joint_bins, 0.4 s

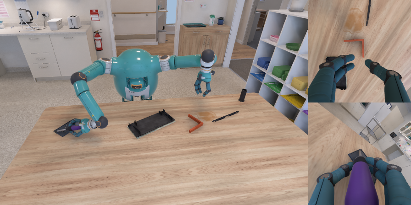R joints 122 53 -124 80 84 -111 -160, 510 -435 816, -32 -87 -38, -74 -2 67, 24, tips 0 -21 144, 12 21 146, -12 20 145. L joints 115 86 -57 86 -79 113 54, 522 379 1020, 0 0 -100, 91 41 0, 24, tips 0 21 145, 12 -20 147, -12 -20 147. Torso joints 356. Base. Camera 1442 -44 1586, -83 12 -55, 14 99 0

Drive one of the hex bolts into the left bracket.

124 129 127 128 126 131 128 20 128 128 128 128 128 128 128 128 128 124 128 129 129 128 126 128 49 128 128 128 128 128 128 128 128 128 131 128 128 128
